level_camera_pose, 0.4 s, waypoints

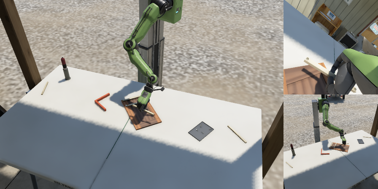R -4 1120 1142, -17 98 -12, -49 -19 -85, 1, tips 18 35 106, 19 56 108, 6 44 64, -10 42 57. Base. Camera 1197, -1 65 76, 100 1 0
R499780536483598488451481415001t500500500i500500500m500500500r500500500 B500500500

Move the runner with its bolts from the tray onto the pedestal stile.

R498783538485598488468484407000t501503499i501497498
